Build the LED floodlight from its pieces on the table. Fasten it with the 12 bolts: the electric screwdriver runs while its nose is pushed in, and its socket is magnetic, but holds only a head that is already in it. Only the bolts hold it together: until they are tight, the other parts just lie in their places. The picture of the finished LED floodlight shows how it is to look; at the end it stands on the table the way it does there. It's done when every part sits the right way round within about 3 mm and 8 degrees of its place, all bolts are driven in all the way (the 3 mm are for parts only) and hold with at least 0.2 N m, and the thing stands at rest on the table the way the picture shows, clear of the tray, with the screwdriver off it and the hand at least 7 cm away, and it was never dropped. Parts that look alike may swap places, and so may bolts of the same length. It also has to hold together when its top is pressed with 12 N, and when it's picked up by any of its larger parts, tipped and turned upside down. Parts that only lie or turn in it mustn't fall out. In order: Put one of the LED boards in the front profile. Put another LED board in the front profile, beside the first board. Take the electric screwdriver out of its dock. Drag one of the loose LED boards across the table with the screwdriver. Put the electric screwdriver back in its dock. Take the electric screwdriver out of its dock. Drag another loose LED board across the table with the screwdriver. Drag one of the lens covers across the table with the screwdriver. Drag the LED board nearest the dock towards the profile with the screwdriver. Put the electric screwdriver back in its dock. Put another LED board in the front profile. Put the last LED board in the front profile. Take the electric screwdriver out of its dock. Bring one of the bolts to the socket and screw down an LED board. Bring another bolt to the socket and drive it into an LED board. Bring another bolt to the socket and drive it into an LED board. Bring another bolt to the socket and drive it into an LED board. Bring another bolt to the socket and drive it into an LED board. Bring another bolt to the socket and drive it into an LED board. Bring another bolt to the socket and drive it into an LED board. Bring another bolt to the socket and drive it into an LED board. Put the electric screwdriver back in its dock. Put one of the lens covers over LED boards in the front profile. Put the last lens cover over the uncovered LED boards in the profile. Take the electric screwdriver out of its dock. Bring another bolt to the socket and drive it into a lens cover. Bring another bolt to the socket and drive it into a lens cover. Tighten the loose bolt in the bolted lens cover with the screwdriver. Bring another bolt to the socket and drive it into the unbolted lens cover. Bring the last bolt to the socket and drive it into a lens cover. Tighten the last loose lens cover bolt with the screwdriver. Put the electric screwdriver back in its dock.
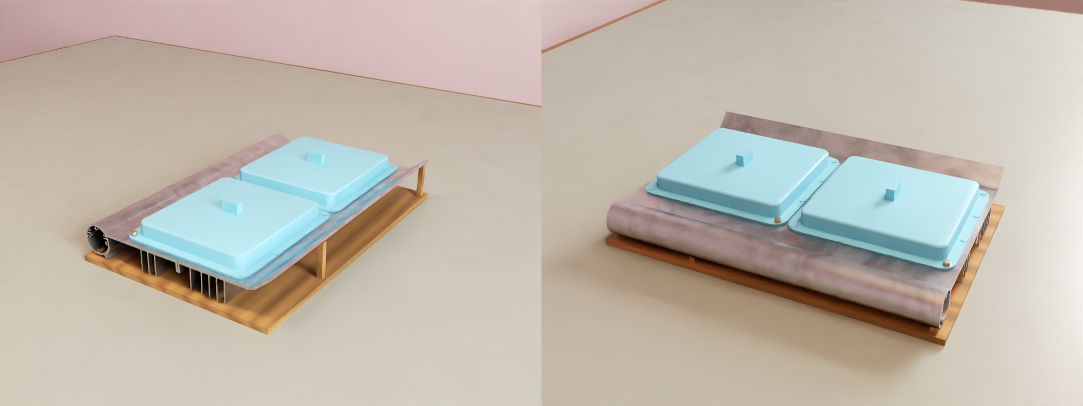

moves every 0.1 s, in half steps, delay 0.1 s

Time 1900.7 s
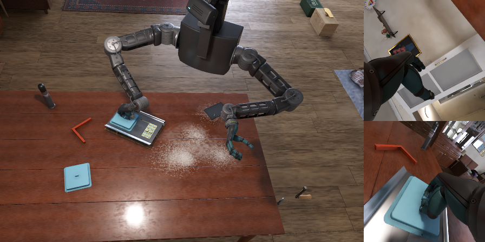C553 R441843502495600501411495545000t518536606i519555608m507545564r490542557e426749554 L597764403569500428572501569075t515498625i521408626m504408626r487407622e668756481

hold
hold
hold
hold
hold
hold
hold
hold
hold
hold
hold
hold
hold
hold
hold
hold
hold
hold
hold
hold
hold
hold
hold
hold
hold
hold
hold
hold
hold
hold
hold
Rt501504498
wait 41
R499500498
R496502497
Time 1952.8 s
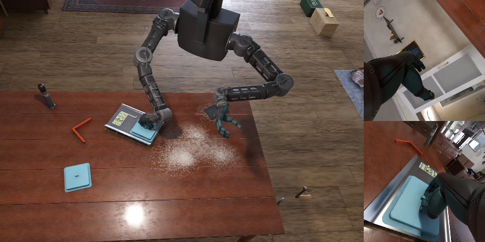C553 R474843486495600503412494547004t517533606i518558608m506544566r490542558e467760548 L587765432565501424576501565075t515498625i521408626m504408626r487407622e661755506

Rm500500506r500499506
Rt501496501m500500505r500499505
R500494500
R500480500m500500502r500500502
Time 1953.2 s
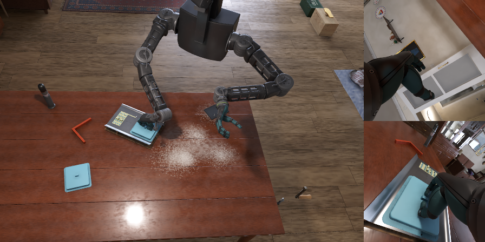C553 R474843486495600503412494547011t517528606i518563608m506544572r490540564e467760548 L587765432565500424576501565075t515498625i521408626m504408626r487407622e661755506

R498468505t500502500r500500501
R498460517t500504500m500500501
R500458530
R499458537e457466517
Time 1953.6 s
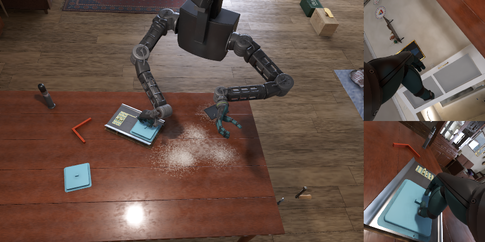C553 R474835489495600503412494546009t518530607i518563608m506544574r490540566e461755550 L587765432565500424576501565075t515498625i521408626m504408626r487407622e661755506

R498462538
R495468532
R497478524
R499490512
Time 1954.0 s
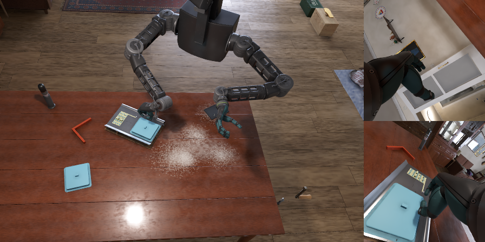C553 R474828496495600503412494546008t518530607i518563608m506543574r490540566e454750553 L587764432565501424576501565075t515498625i521408626m504408626r487407622e661756506

hold
R502500499
hold
hold
hold
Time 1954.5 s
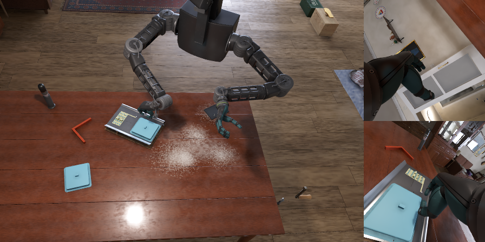C553 R474828496495600503412494547008t518530607i518563608m506543574r490540566e454749554 L587765432565500424576501565075t515498625i521408626m504408626r487407622e661756506

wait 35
B501501501
B506503504
B515507509
B524513515
B533518520
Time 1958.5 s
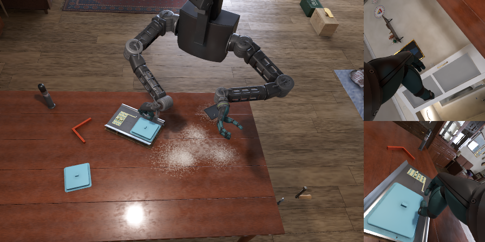C553 R476828491494600503411494545008t518530607i518563608m506543574r490540566e455750545 L590765428566501425575501566075t515498625i521408626m504408626r487407622e664756502

B542521525
B549523530
B554525533
B559525535
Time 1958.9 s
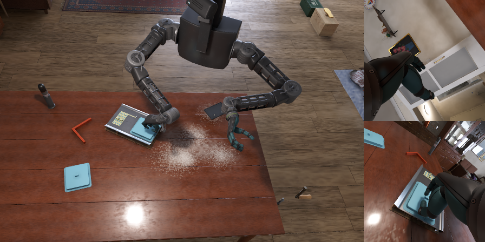C553 R484828468494600503408494539008t518530607i518563608m506543574r490540566e460750523 L603765413571501430570501571075t515498625i521408626m504408626r487407622e670756492

B562525537
B564524537
B564521537
B561518536
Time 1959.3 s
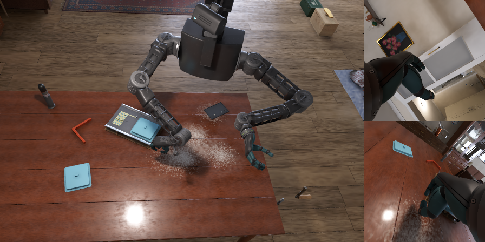C553 R500828431494600502404494529008t518530607i518563608m506543574r490540566e469750483 L623765390578500438562501578075t515498625i521408626m504408626r487407622e681756476

B557516533
B552513529
B546510526
B537507521
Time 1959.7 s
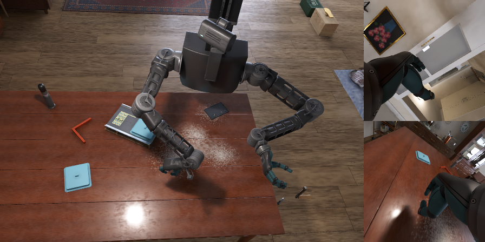C553 R515828396494600501402494518008t518530607i518563608m506543574r490540566e480750442 L642764368585500447553501585075t515498625i521408626m504408626r487407622e692756460

B528505516
B517503510
B506501505
hold
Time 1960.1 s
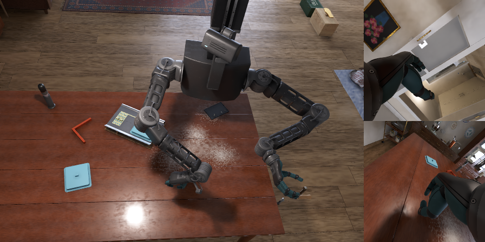C553 R521828383494600501401494514008t518530607i518563608m506543574r490540566e483750431 L649764361587500451549501587075t515498625i521408626m504408626r487407622e694756456

hold
hold
hold
hold
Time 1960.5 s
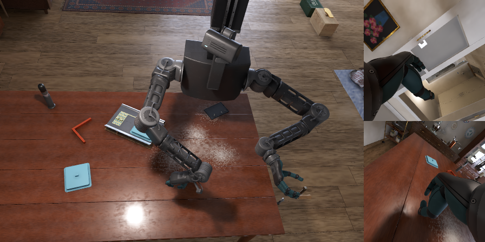C553 R521828384494600501401494514008t518530607i518563608m506543574r490540566e483750431 L649765362587501451549501587075t515498625i521408626m504408626r487407622e694756456

hold
hold
hold
hold
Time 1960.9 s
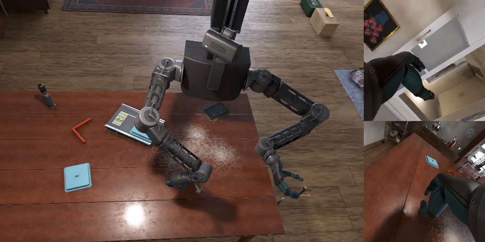C553 R521828384494600501401494514008t518530607i518563608m506543574r490540566e483750431 L649765362587500451549501587075t515498625i521408626m504408626r487407622e694756456

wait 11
R500502500503498496500
R504504498513492486500
R504506495522484474500
R502506492531476461500
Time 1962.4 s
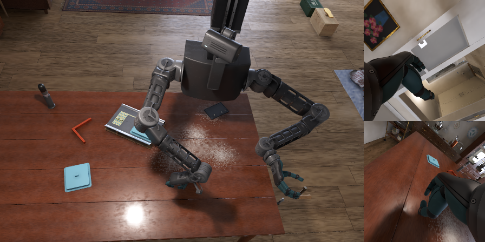C553 R522828384498600505401498511008t518530607i518563608m506543574r490540566e482750431 L650765362587500451549501587075t515498625i521408626m504408626r487407622e694756456

R499506489534470450500
R490504485531464444500
R479504482524462444500
R469504480518460440500
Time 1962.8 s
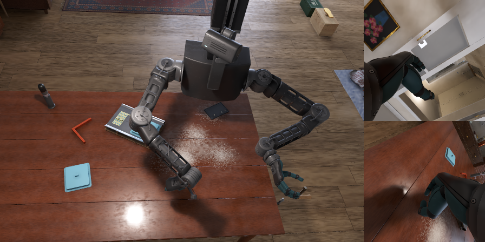C553 R523829383527591531405531493008t518530607i518563608m506543574r490540566e474752434 L650765362587501451549501587075t515498625i521408626m504408626r487407622e694756456

R455504479510458438500e443516529
R435504476499458439500
R419504476490458444500
R408504482481460449500
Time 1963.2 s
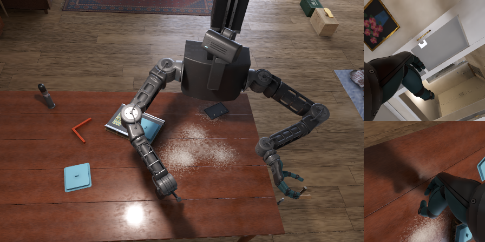C553 R512829378553568551438572468008t518530607i518563608m506543574r490540566e459758442 L649765362587500451549501587075t515498625i521408626m504408626r487407622e694756456

R405502483476464456500
R399502486472468465500
R400502488470472473500e457508539
R401502494468476479500
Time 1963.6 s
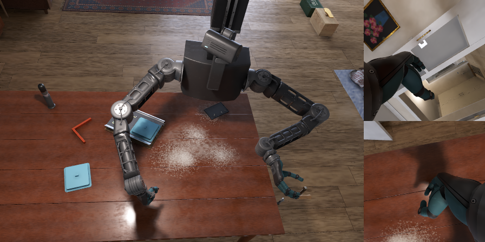C553 R491829375558561554473577442008t518530607i518563608m506543574r490540566e448761451 L649765362587501451549501587075t515498625i521408626m504408626r487407622e694756456

R402500501468478483500
R402500503467478489500
R400498504467480493500
R402496508469484497500
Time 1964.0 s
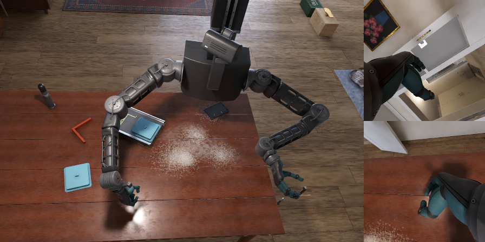C553 R470830374557567548492562422008t518530607i518563608m506543574r490540566e441763460 L649765362587501451549501587075t515498625i521408626m504408626r487407622e694756456

R402494512470484500500e471494539
R401496515470484503500
R399496516470486507500
R400498522471486509500
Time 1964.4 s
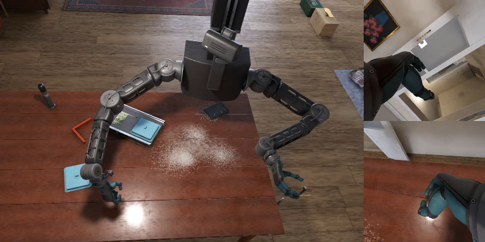C553 R451829376552576540501546411008t518530607i518563608m506543574r490540566e436763466 L649765362587501451549501587075t515498625i521408626m504408626r487407622e694756456

R401498524472486511500
R404498525473488513500
R407500525474488514500e481490536
R404500529475488516500
